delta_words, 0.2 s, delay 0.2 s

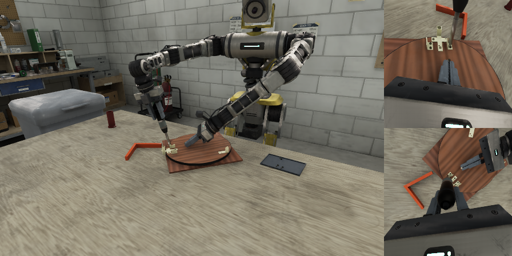R -153 305 910, 26 96 8, 93 -23 -30, 30. L -35 444 921, -79 61 4, 5 1 100, 2. Base. Camera 481, -1 37 93, 100 4 0

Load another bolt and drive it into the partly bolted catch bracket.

R right 3 down 1 near 5 ccw 1 tipleft 1 close 30 L down 5 tipright 1 close 2 B500500500
